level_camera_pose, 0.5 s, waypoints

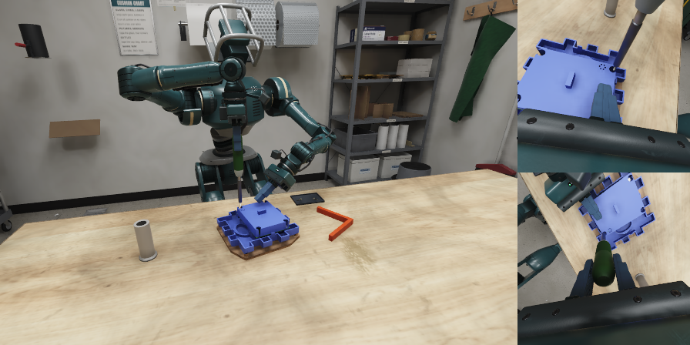R -68 194 752, 0 100 0, 13 0 -99, 30. L -8 378 765, -70 62 -35, -45 0 89, 0. Base. Camera 466, -1 35 94, 100 2 0
R483549438500600500513500401030 L498594441430562465455500589000 B500500500

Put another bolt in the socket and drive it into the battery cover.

R483550437500600500513500401000
